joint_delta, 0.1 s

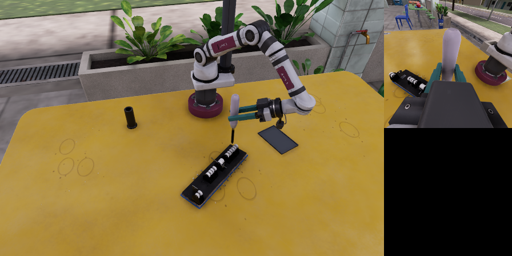R joints -30 49 83 -88 138 101, 316 30 206, -38 -85 -36, -91 42 -1, 30. Camera 1053 -237 860, -73 11 -68, 18 98 -2

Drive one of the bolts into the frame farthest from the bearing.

R501512501507490514470
